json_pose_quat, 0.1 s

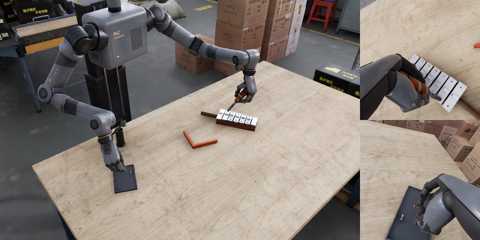R 446 -359 55, 14 29 -95, 75 -65 -9, 0, tips 18 40 107, 25 54 108, 6 45 64, -14 43 57. L 589 323 144, -50 -14 -86, -87 4 49, 21, tips 17 -26 124, 25 -64 124, 6 -64 124, -14 -43 56. Base. Camera 1246 -891 991, -53 60 -59, 75 66 -1
{"right": {"position": [0.446, -0.359, 0.055], "rotation": [0.108, -0.901, -0.402, -0.124], "gripper": 0.000, "thumb": [0.018, 0.040, 0.107], "index": [0.025, 0.054, 0.108], "middle": [0.006, 0.045, 0.064], "ring": [-0.014, 0.043, 0.057]}, "left": {"position": [0.589, 0.323, 0.144], "rotation": [0.232, 0.679, -0.684, -0.130], "gripper": 0.021, "thumb": [0.017, -0.026, 0.124], "index": [0.025, -0.064, 0.124], "middle": [0.006, -0.064, 0.124], "ring": [-0.014, -0.043, 0.056]}, "base": [0.000, 0.000, 0.000]}

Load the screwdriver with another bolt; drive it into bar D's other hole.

{"right": {"position": [0.478, -0.342, 0.089], "rotation": [0.153, -0.884, -0.415, -0.149], "thumb": [0.019, 0.042, 0.105], "index": [0.025, 0.051, 0.106], "ring": [-0.013, 0.042, 0.057]}, "left": {"position": [0.586, 0.323, 0.153], "rotation": [0.218, 0.682, -0.687, -0.123], "gripper": 0.006, "thumb": [0.021, -0.059, 0.111], "index": [0.025, -0.051, 0.120], "middle": [0.005, -0.048, 0.117], "ring": [-0.013, -0.042, 0.056]}}
